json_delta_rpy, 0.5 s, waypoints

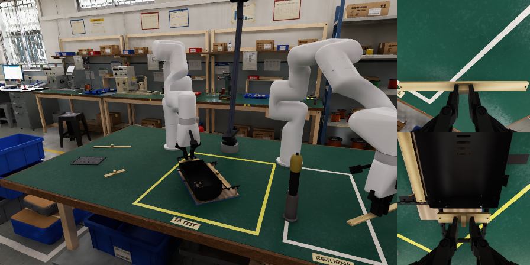R 332 -107 92, 0 1 -100, 65 -76 0, 20. L 493 602 86, 0 1 -100, -70 72 0, 17. Camera 1280 342 530, -88 -37 -30, -38 92 -2

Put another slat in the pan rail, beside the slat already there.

{"right": {"position": {"x": 20.3, "y": -47.4, "z": 21.4}, "grip": 0.27}, "left": {"position": {"x": -84.1, "y": -82.8, "z": 20.3}, "rotation": {"roll": 0.3, "pitch": 1.1, "yaw": 19.5}, "grip": 0.00}}
